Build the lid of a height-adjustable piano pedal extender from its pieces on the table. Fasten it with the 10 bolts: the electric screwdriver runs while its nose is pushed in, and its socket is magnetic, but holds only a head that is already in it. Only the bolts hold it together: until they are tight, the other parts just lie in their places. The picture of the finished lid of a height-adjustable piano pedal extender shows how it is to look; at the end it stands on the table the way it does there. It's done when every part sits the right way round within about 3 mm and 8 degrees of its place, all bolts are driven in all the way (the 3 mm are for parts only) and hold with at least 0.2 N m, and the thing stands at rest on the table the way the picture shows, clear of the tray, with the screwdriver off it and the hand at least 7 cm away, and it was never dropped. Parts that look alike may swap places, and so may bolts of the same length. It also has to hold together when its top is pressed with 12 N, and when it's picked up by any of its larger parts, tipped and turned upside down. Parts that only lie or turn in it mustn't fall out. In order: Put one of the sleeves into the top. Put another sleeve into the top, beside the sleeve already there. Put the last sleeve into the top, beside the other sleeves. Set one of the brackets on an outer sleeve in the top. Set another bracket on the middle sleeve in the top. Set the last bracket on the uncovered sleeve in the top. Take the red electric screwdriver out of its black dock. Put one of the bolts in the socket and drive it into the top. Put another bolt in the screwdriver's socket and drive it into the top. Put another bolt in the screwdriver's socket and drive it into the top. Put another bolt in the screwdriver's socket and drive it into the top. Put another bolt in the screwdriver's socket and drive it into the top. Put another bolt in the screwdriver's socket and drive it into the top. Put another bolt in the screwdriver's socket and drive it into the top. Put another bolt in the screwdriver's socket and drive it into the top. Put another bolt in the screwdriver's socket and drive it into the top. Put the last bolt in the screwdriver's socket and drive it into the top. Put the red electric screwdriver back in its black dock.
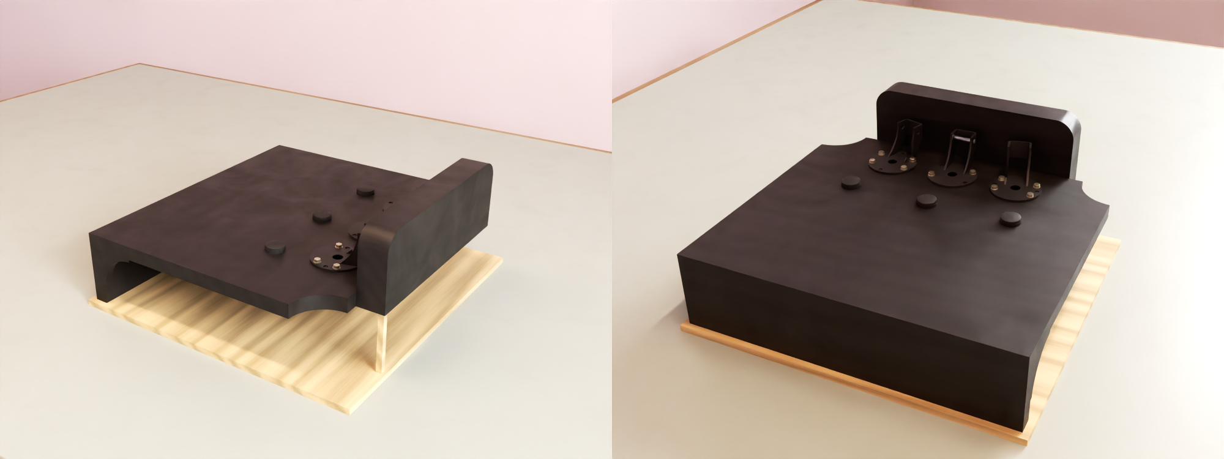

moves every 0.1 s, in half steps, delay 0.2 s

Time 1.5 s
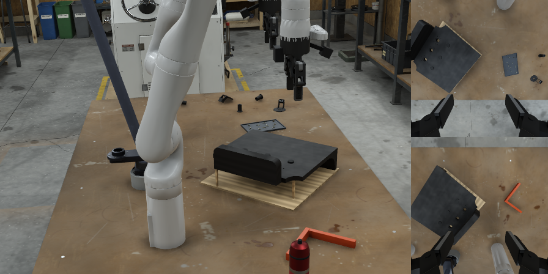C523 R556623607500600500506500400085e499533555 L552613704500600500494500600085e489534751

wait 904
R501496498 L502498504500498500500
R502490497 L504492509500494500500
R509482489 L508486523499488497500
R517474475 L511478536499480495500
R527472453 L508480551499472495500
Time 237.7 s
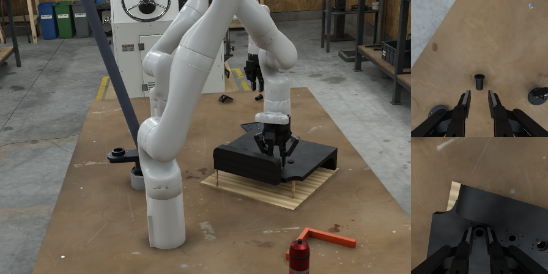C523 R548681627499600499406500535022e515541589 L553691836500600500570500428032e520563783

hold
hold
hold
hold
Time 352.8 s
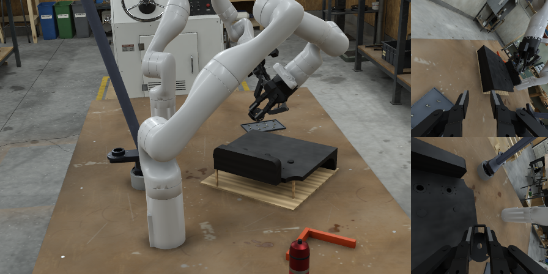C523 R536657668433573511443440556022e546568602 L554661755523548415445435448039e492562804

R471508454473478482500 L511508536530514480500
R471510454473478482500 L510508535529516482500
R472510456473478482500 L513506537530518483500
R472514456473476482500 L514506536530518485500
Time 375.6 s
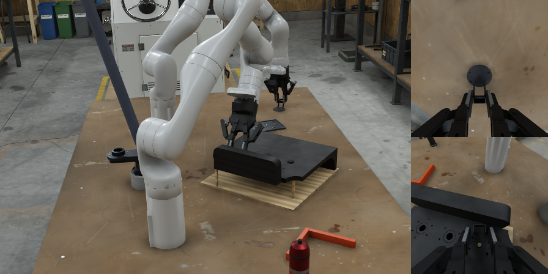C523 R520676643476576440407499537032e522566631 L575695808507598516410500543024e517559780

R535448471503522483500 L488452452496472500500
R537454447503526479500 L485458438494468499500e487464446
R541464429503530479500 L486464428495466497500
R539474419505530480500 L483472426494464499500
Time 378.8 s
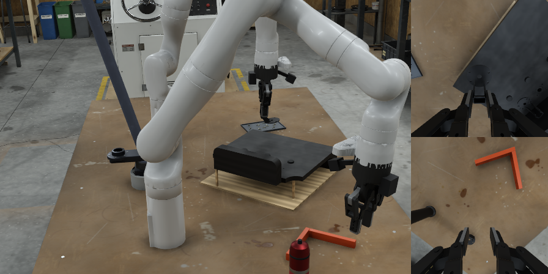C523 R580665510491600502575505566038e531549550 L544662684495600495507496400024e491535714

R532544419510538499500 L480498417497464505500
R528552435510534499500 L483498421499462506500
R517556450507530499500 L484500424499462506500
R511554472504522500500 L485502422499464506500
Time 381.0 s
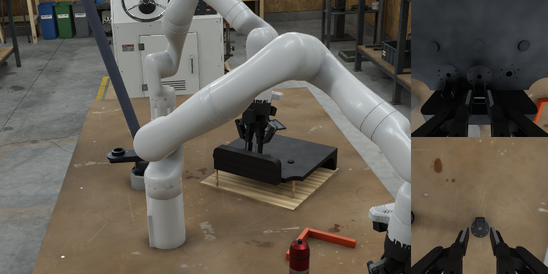C523 R589687485495598517596500527038e545575524 L532673632490599486580500440024e493547684

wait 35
L498502499
hold
L497504501
L500506500
L500508500
L501506498
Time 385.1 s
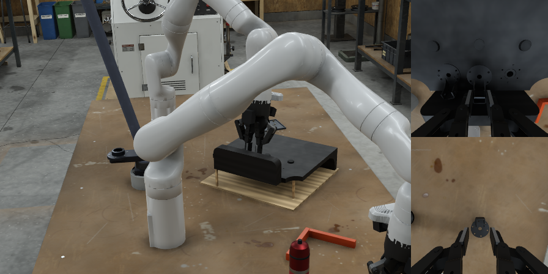C523 R589687485495598517596500527038e545575524 L531674632490599486580500440024e493547684

L501504498497500501500
L500504500
L499504502
L498504499
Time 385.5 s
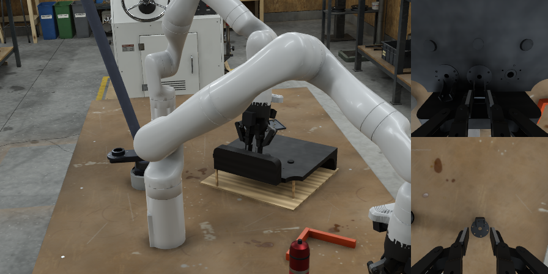C523 R589687485495598517596500527038e545575524 L532675632489598486580500440024e493547683

hold
L498502499
hold
L501500498500500500515
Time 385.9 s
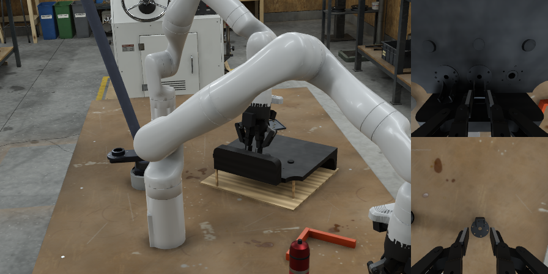C523 R589687485495598517596500527038e545575524 L531676632489598485580500440024e494548683

L501500498500500500508
hold
hold
hold
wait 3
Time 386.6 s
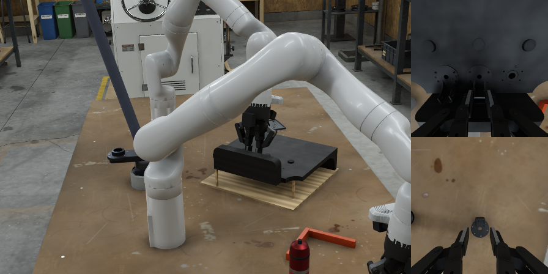C523 R589687485495598517596500527038e545575524 L531676632489598486580500440025e494548683

hold
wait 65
R502502501
R501506503
R502514504
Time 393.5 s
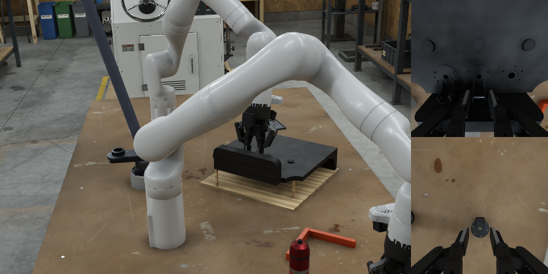C523 R589687485495598517596500527038e545575524 L532676632489598485580500440032e494548683

R502520504
R502524504500498500500
R500526504
R500526504
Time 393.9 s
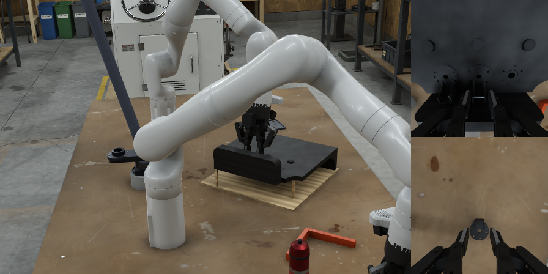C523 R589690485495598517596500527038e546576524 L532676632489598485580500440032e494548683

R500520504
R499512502
R500508500
R500506500
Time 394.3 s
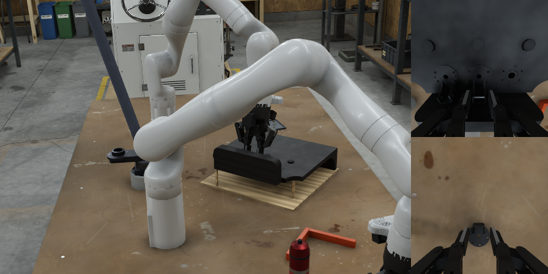C523 R589695486495598517596500527038e547578524 L532676632489598485580500440032e494548683

hold
hold
R500500500500500500462
hold
hold
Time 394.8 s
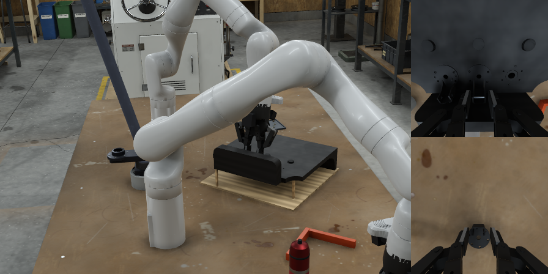C523 R589696486495598517596500527038e548578523 L532676632489598485580500440032e494548683

hold
hold
hold
hold
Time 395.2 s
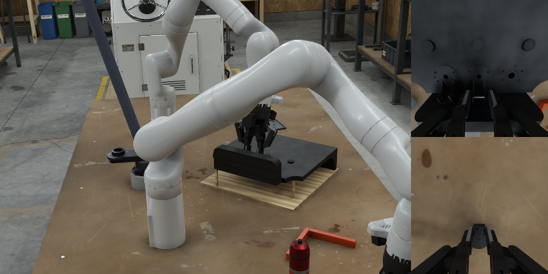C523 R589696486495598517596500527022e548578523 L532676632489598485580500440032e494548683

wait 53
R500496500 L499496502
R500488500 L501488503
R500468500498496499500 L504472509500502500500
R499446502498492499500 L507458520501506498500
R497426510498484499500 L511452541500512496500
R493416521498476499500 L510456563500518496500
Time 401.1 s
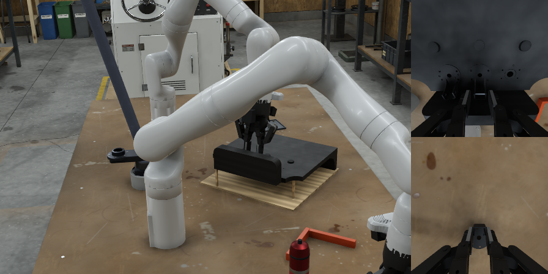C523 R589692486495599517596500529022e547577524 L532672633489598486579500439032e493547685

R487414534498472496500 L512466583500522496500
R481418545498470496500 L508478595502524497500
R474426559498468499500e463436557 L511492603503526495500
R472430569498466499500 L515500607501528494478
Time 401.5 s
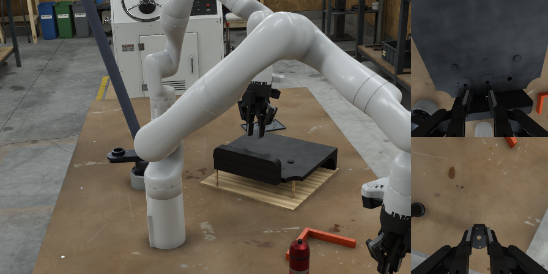C523 R587674491495599514589498546022e541566530 L534663647491599487570497428032e490540695

R471436575498468499500 L513506611501528494500
R473442579498468499500 L508508608503528495500
R476448587498468499500 L505510604503528495500
R474452591497466501500 L506510602502526497500
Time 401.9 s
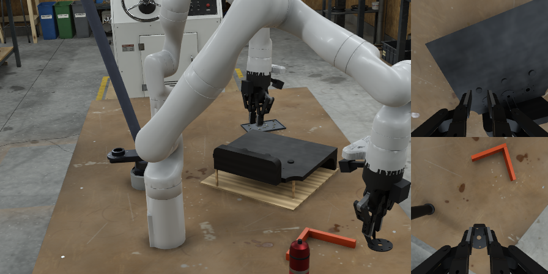C523 R581660506494599511575498566022e531552542 L537664671493599489553495416017e489536707

R472456590497468501500 L506510602502526497500
R471460587497468501500 L504512601503526495500
R472466590498468499500 L504514601503526495500e500494544
R471474596500468500500 L506516602503528495500e508496555
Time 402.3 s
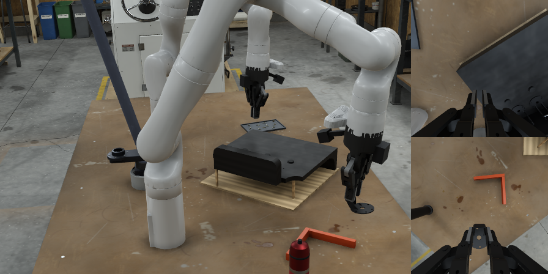C523 R576650525492599507557499582022e520542554 L538666693494599492535494407010e488534716

R470478600499468502500 L509518602502528497500e513498558
R470478598499468502500 L508524599502526497500e516502560
R468480597499468502500 L505528600502526497500e520504562
R465484593499470502500 L504530599503526495500e518506557
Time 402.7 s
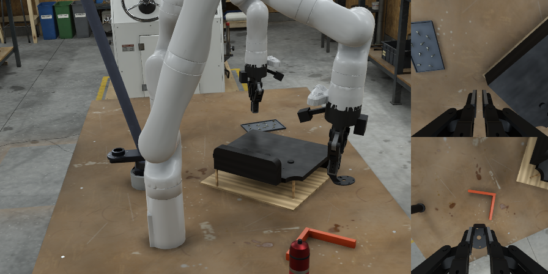C523 R570644546491600504536500593022e508536563 L540670714496600494515495401010e489533727

R465486593499470502500 L508530599503526495500
R464490595499468502500 L511532598504526498500
R465496598499466502500 L513536597504526498500
R466502600499468502500 L511542594504526498500
